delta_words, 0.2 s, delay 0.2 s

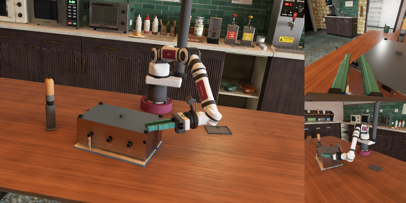R 26 455 969, -95 12 -27, -27 6 96, 22. Camera 1355, 3 35 94, 100 -8 0

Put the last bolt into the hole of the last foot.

R right 41 up 13 away 25 tipnear 14 cw 3 tipright 14 open 3
